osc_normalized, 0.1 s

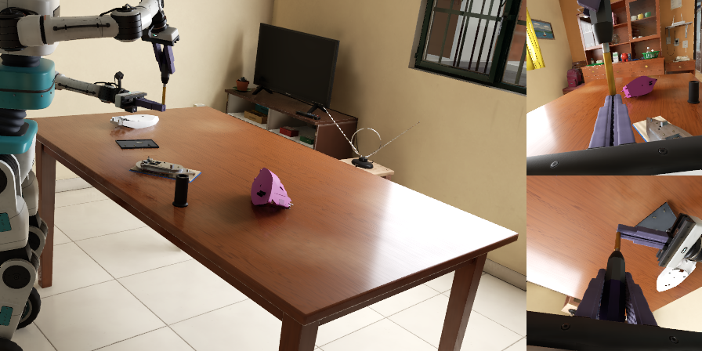R 511 170 328, 27 37 -89, -80 60 0, 29. L 499 168 184, 76 -65 0, -65 -76 0, 2. Base. Camera 335 -2084 726, 24 92 -32, 97 -21 12

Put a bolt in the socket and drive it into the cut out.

[0.000, 0.000, 0.000, 0.000, 0.000, 0.000, 0.70, 0.002, 0.001, -0.035, 0.000, 0.000, 0.000, 1.00, 0.000, 0.000, 0.000]
